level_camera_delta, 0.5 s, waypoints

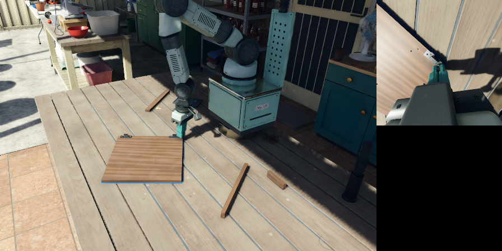R -31 694 1146, -8 100 5, 59 1 81, 6. Camera 729, 0 49 87, 100 0 0

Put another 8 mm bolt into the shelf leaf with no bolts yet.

R500502500500500500494
